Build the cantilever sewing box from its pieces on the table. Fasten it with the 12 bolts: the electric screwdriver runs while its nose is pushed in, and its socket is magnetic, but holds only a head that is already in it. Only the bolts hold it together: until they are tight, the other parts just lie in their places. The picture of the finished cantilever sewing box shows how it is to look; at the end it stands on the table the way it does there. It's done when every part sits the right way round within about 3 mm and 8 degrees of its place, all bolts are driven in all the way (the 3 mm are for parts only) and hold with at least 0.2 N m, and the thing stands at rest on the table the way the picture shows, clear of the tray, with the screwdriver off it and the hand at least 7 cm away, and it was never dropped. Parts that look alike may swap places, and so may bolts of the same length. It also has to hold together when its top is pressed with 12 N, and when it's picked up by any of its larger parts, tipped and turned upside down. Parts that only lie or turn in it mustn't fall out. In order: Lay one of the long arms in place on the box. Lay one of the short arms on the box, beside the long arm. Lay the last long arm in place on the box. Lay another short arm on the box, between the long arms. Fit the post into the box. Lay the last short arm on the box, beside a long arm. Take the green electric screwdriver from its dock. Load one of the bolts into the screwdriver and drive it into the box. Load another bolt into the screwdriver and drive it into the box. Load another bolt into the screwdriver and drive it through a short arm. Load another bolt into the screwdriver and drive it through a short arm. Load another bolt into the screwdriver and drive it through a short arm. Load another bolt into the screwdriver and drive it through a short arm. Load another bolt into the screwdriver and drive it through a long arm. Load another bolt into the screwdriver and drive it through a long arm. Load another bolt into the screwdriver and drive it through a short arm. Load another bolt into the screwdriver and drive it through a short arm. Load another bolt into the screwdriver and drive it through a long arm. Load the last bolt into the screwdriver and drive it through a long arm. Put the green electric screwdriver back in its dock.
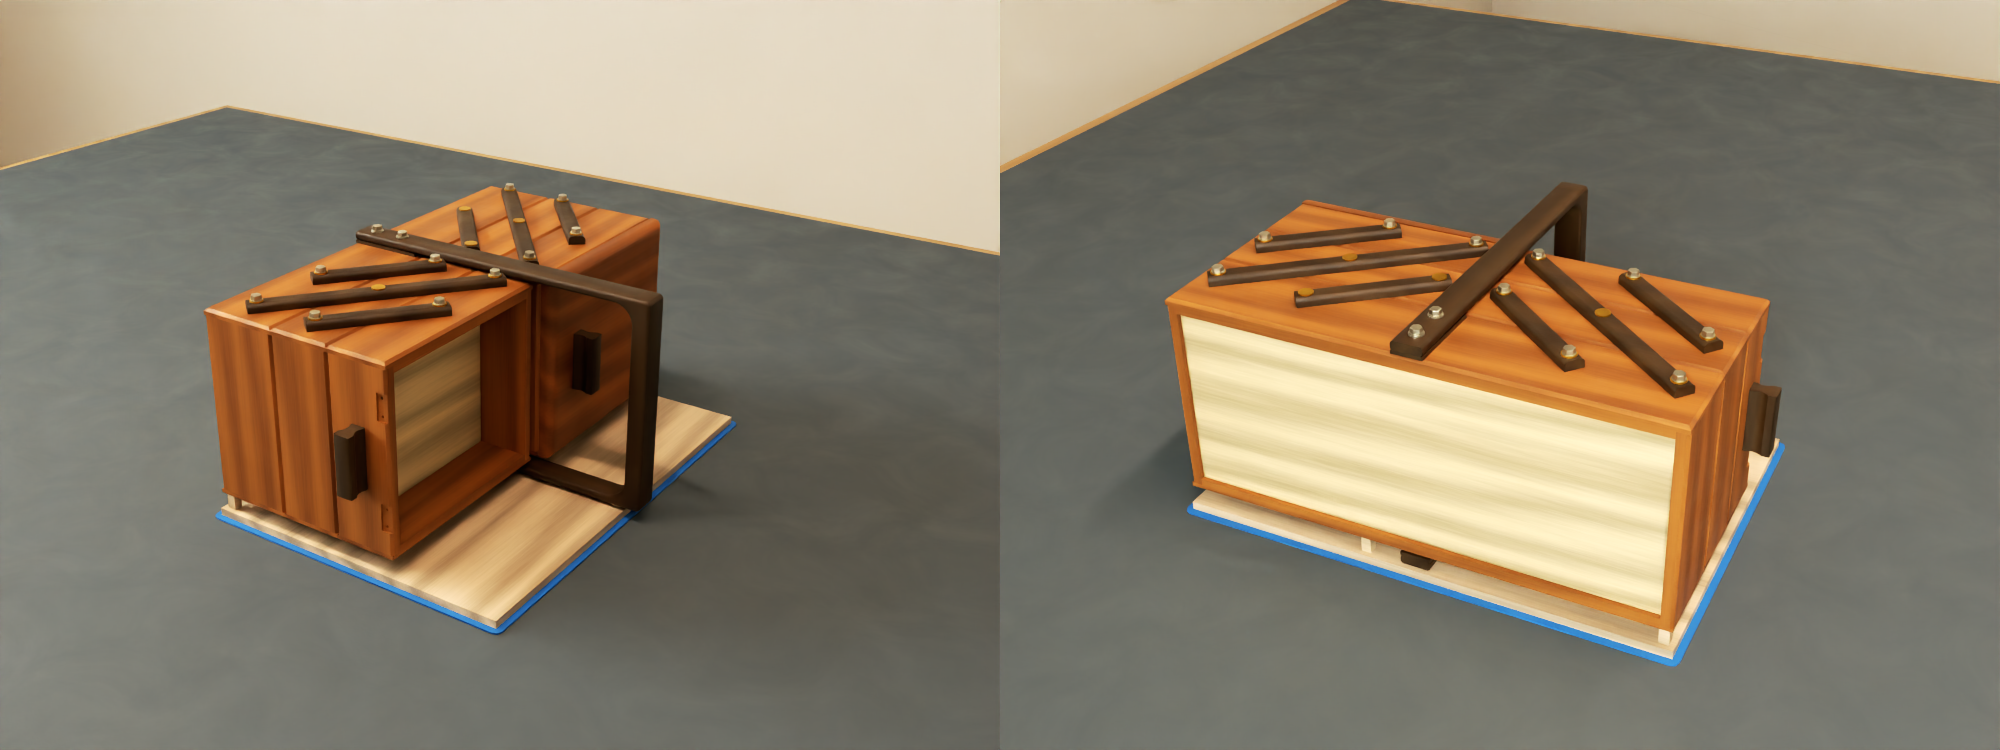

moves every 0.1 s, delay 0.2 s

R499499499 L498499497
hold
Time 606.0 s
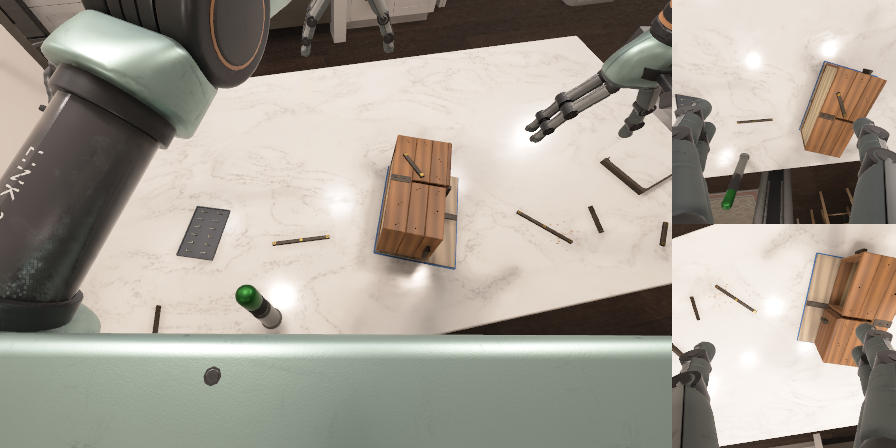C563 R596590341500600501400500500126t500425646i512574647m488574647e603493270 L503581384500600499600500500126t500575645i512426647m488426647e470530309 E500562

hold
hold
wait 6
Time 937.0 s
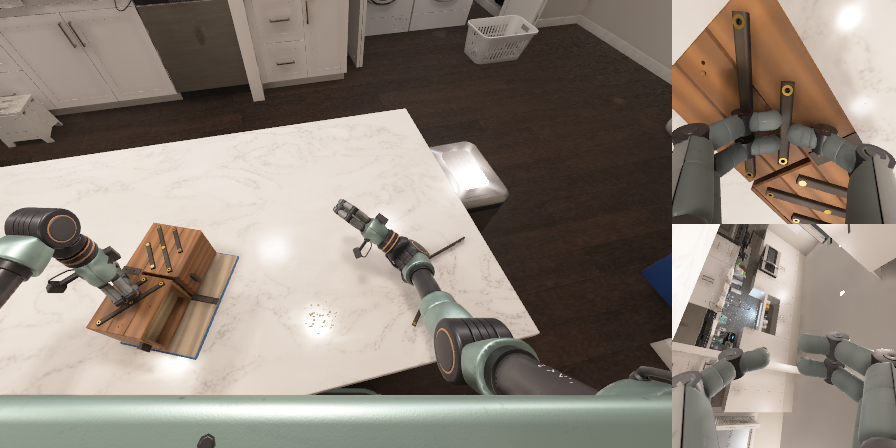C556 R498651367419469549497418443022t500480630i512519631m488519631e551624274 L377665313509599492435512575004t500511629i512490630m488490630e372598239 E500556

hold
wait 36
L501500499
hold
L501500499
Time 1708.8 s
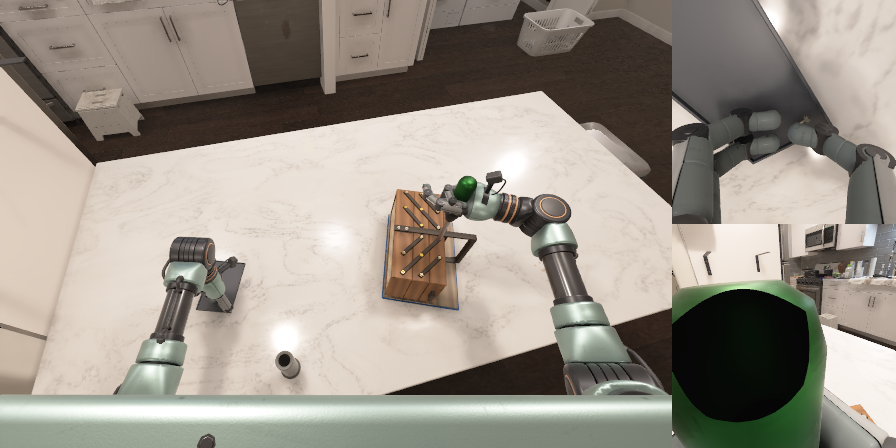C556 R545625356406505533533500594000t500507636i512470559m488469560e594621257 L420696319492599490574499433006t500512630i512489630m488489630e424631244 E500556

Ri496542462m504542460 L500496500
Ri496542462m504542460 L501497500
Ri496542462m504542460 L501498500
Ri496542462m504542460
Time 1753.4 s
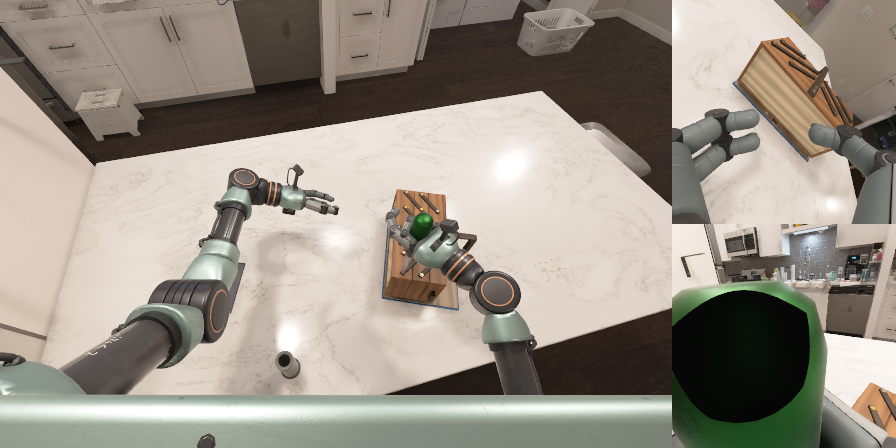C556 R526625341435504576576500565000t500507636i512470559m488469560e569629217 L497653368592538505528442423040t500529630i512472631m488472631e441616286 E500556

Rt500507497i496539460m504542461
Ri496539460m504542461
Ri496542462m504542461
Ri496542462m504542461
Ri496542462m504542461
Ri496542462m504542461
Ri496542462m504542461
Ri496542462m504542461
Ri496542462m504542461
Ri496542462m504542461
Ri496542462m504542461
Ri496542462m504542461
Ri496540462m504542461
Ri496540462m504542461
Ri496540462m504542461
Ri496540462m504542461
Ri496540462m504542461
Ri496540462m504542461
Ri496539460m504542461
Ri496539460m504542461
Ri496539460m504542461
Ri496542462m504542461
Ri496542462m504542461
Ri496542462m504542461
Ri496542462m504542461
Ri496542462m504542461
Ri496542462m504542461
Ri496542462m504542461
Ri496542462m504542461
Ri496542462m504542461
Ri496542462m504542461
Ri496542462m504542461
Ri496542462m504542461
Ri496542462m504542461
Ri496542462m504542461
Ri496542462m504542461
Ri496542462m504542461
Ri496542462m504542461
Ri496542462m504542461
Ri496542462m504542461
Ri496542462m504542461
Ri496542462m504542461
Ri496542462m504542461
Ri496542462m504542461
Ri496542462m504542461
Ri496542462m504542461
Ri496542462m504542461
Ri496542462m504542461
Ri496542462m504542461
Ri496542462m504542461
Ri496542462m504542461
Ri496542462m504542461
Ri496542462m504542461
Ri496542462m504542461
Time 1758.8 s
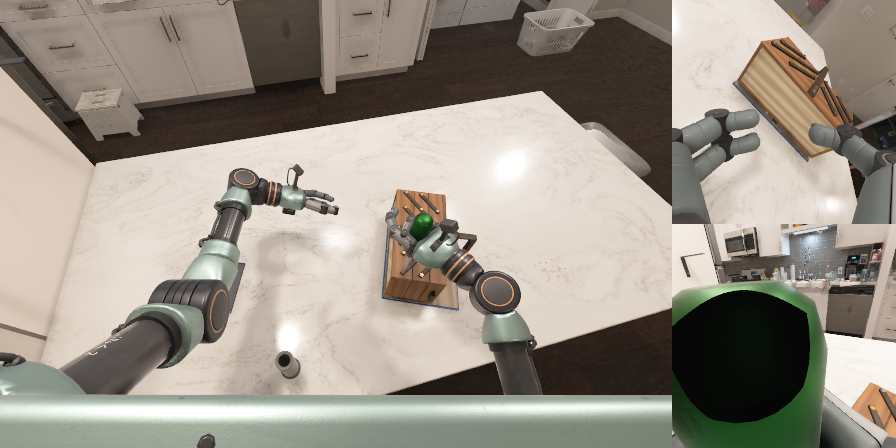C556 R526625341435504576576500565000t500506636i512470558m488469560e569629217 L497653368592538505528442423040t500529630i512472631m488472631e441616286 E500556

Rt500508497i496542462m504542461
Ri496542462m504542461
Ri496542462m504542461
Ri496542462m504542461
Ri496542462m504542461
Ri496542462m504542461
Ri496542462m504542461
Rt500509495i496542462m504542461
Ri496542462m504542461
Ri496542462m504542461
Ri496542462m504542461
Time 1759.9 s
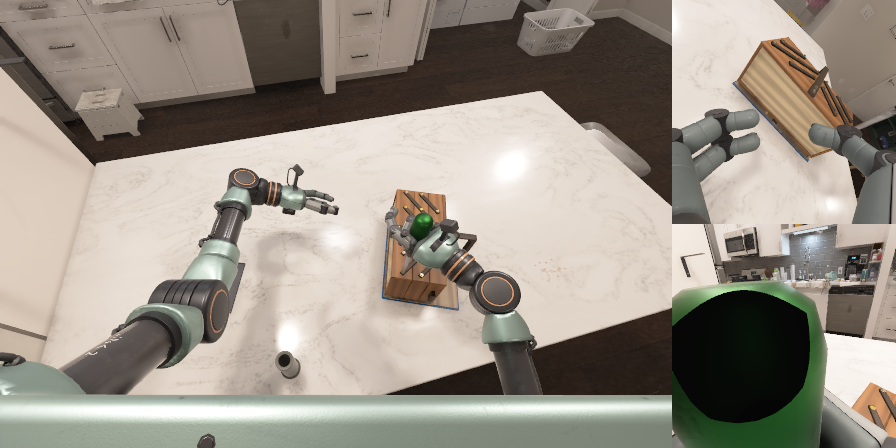C556 R526625341435504576576500565000t500506637i512470558m488469560e569629217 L497653368592538505528442423040t500529630i512472631m488472631e441616286 E500556

Ri496542462m504542461
Ri496542462m504542461
Ri496542462m504542461
Ri496542462m504542461
Ri496542462m504542461
Ri496542462m504542461
Ri496542462m504542461
Ri496542462m504542461
Ri496542462m504542461
Ri496542462m504542461
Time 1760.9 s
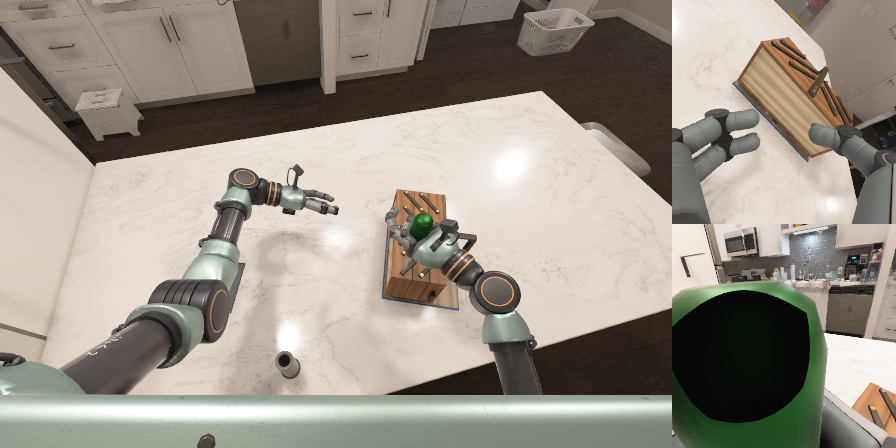C556 R526625341435504576576500565000t500506637i512470558m488469560e569629217 L497653368592538505528442423040t500529630i512472631m488472631e441616286 E500556

Ri496542462m504542461
Ri496542462m504542461
Ri496542462m504542461
Ri496542462m504542461
Ri496542462m504542461
Ri496542462m504542461
Ri496542462m504542461
R501501499i496542462m504542461
R501497499i496542462m504542461
R500494499t500509495i496542462m504542461
R500493498i496542462m504542461
R500490498i496542462m504542461
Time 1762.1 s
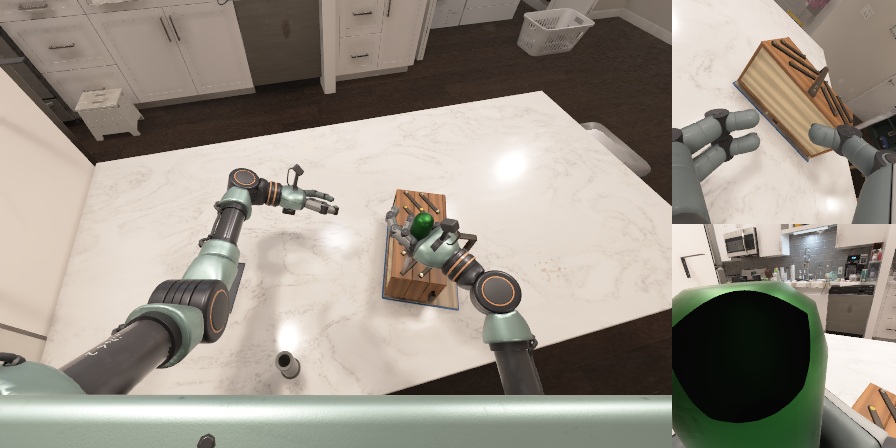C556 R526624341435504576576500565000t500506637i512470558m488469560e570629217 L497653368592538505528442423040t500529630i512472631m488472631e441616286 E500556

R500486499i496542462m504542461
R500486499i496542462m504542461
R499485499i496542462m504542461
R499483499i496542462m504542461
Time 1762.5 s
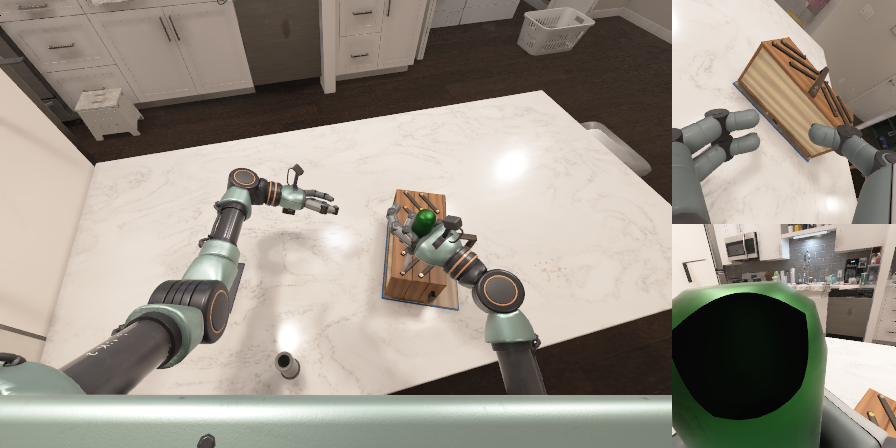C557 R526620340435503576576501565000t500507636i512470558m488469559e570629216 L497653368592538505528442423040t500529630i512472631m488472631e440616286 E500556

R500483499t500508496i496542462m504542461
R501484499i496542462m504542461
R501487499i496542462m504542461
R501492498i496542462m504542461
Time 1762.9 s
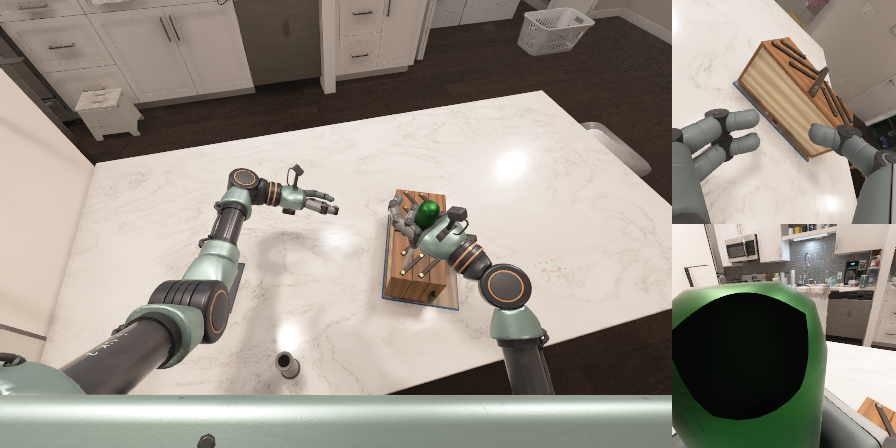C556 R526614340435502576576500565000t500507636i512470558m488469559e572629218 L497653368592538505528442423040t500529630i512472631m488472631e441616286 E500556

R500497498i496542462m504542461
Ri496542462m504542461
Ri496542462m504542461
Rt500508497i496542462m504542461
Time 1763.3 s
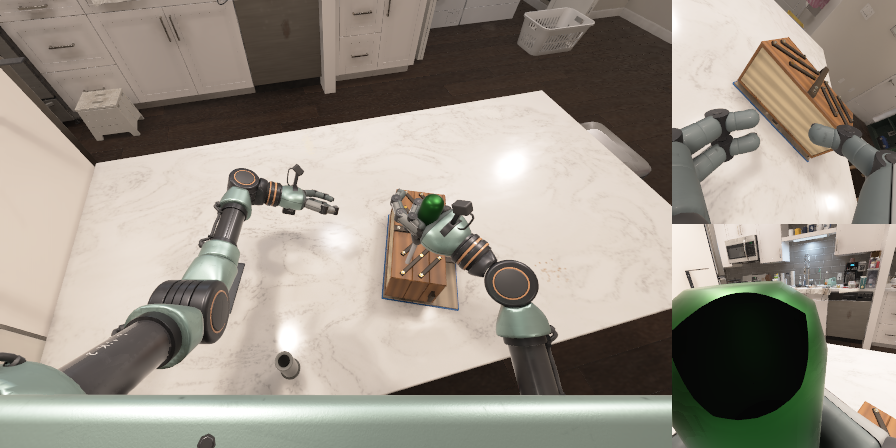C556 R526611340435502576576500565000t500507636i512470558m488469559e573629219 L497653368592538505528442423040t500529630i512472631m488472631e440616286 E500556

Ri496542462m504542461
Ri496542462m504542461 B496504500
Rt500508496i496542462m504542461 B489511500
Ri496542462m504542461 B480520500
Ri496542462m504542461 B472527500
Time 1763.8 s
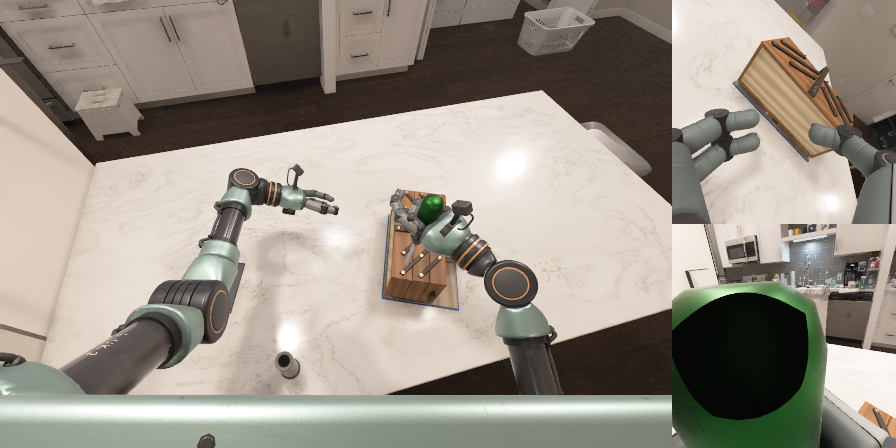C557 R526611340435502576576501565000t500506637i512470558m488469559e573629218 L497653367592538505528442423040t500529630i512472631m488472631e440616285 E500556

Ri496542462m504542461 B465534500
Ri496542462m504542461 B459539500
Ri496542462m504542461 B455544500
Ri496542462m504542461 B454545500
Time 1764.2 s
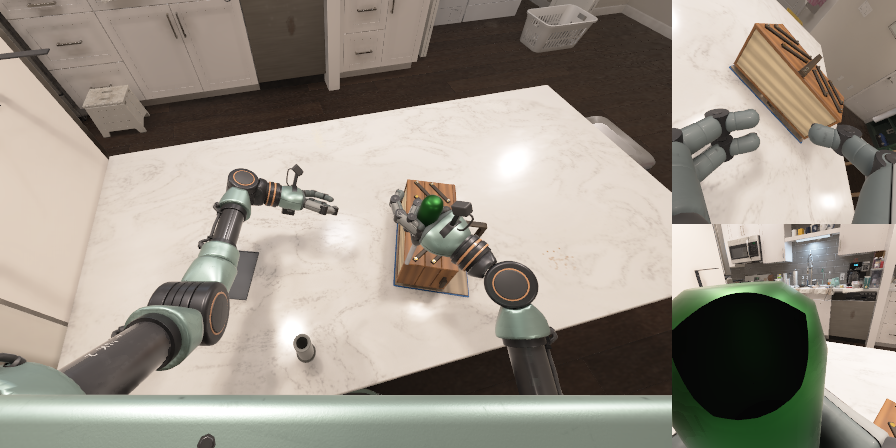C557 R526611340435502576576500565000t500506637i512470558m488469559e573629218 L497653367592538505528442423041t500529630i512472631m488472631e440617285 E500556

Ri496542462m504542461 B454545500
Rt500508495i496542462m504542461 B455544499
Ri496542462m504542461 B458541499
Ri496542462m504542461 B463537500
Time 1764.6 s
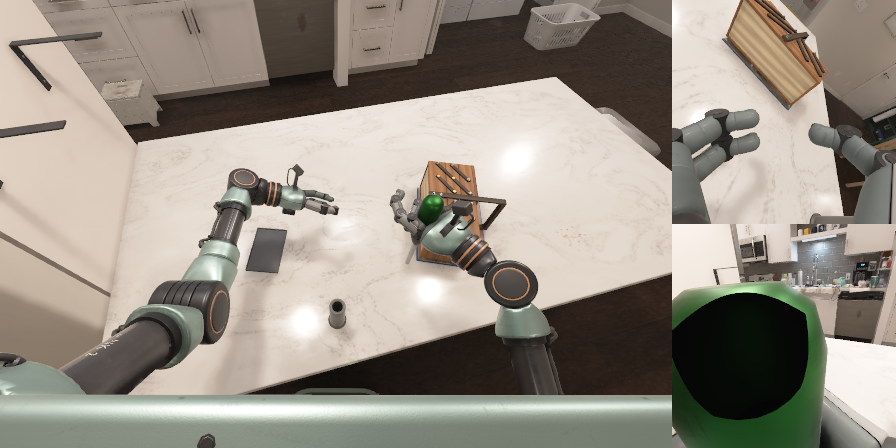C556 R526611340435502576576500565000t500506637i512470558m488469559e573629219 L497653368592538505528442423041t500529630i512472631m488472631e441616286 E500556

Ri496542462m504542461 B469530500
Ri496542462m504542461 B476523500
Rt500507497i496542462m504542461 B484515500
Ri496542462m504542461 B492507500
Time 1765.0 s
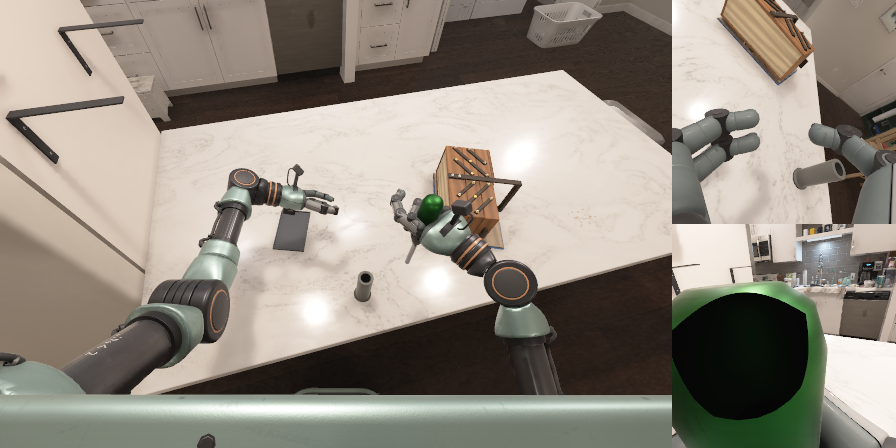C556 R527611341435502576576500565000t500507635i512470558m488469559e574629220 L498653368592538505528443423041t500529630i512472631m488472631e442616287 E500556

Ri496542462m504542461
Ri496542462m504542461
Ri496542462m504542461
Ri496542462m504542461
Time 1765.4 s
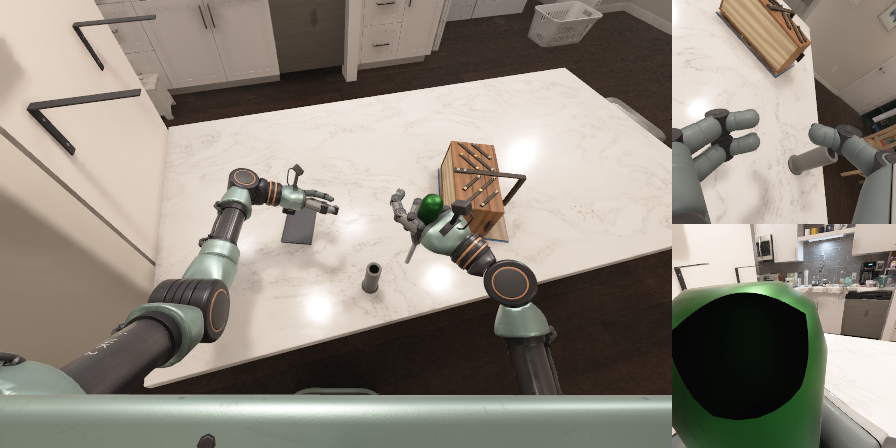C556 R527611341435502576576500565000t500507636i512470558m488469559e574629220 L498653368592538505528443423041t500529630i512472631m488472631e441616287 E500556

Ri496542462m504542461
Rt500507497i496542462m504542461
Ri496542462m504542461
Ri496542462m504542461
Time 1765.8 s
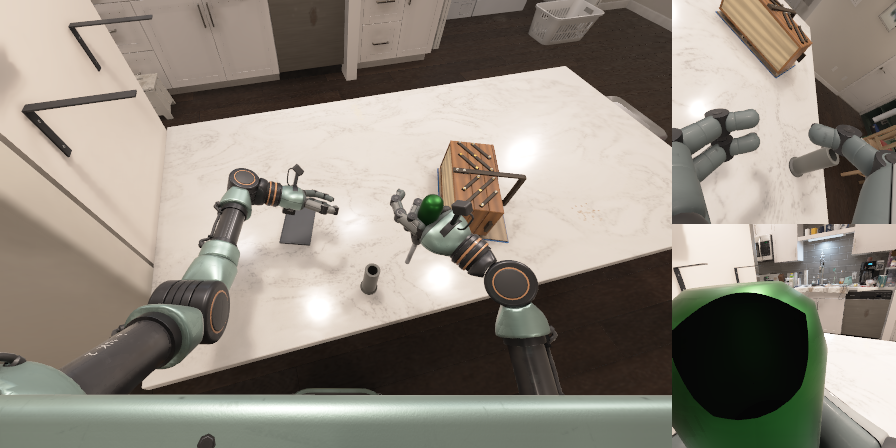C556 R526611340435502576576500565000t500507636i512470558m488469559e573629218 L497653368592538505528442423041t500529630i512472631m488472631e441616285 E500556

Ri496542462m504542461
Ri496542462m504542461
Ri496542462m504542461
Ri496542462m504542461
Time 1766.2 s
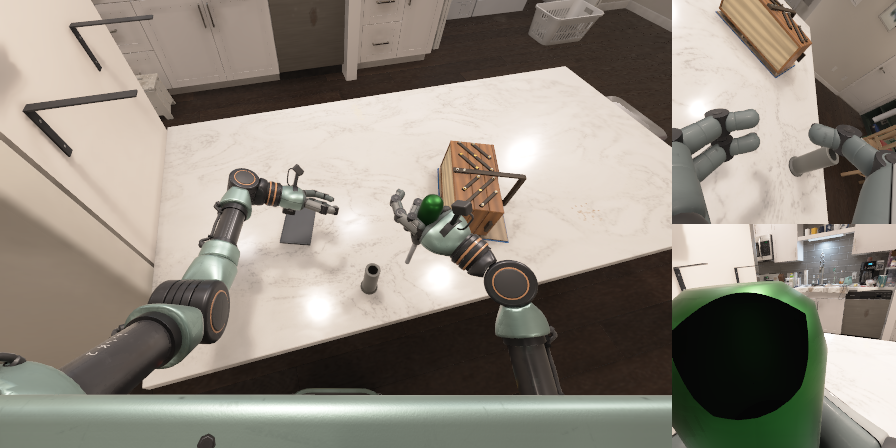C557 R526611340435502576576501565000t500506636i512470558m488469559e573629218 L497653368592538505528442423041t500529630i512472631m488472631e440616286 E500556

Ri496542462m504542461
Ri496542462m504542461
Ri496542462m504542461
Ri496542462m504542461
Ri496542462m504542461
Ri496542462m504542461
Ri496542462m504542461
Ri496542462m504542461
Ri496542462m504542461
Ri496542462m504542461
Ri496542462m504542461
Ri496542462m504542461
Ri496542462m504542461
R497499499499498499500i496542462m504542461
R489499498499493499500i496542462m504542461
R482501498499488499500i496542462m504542461
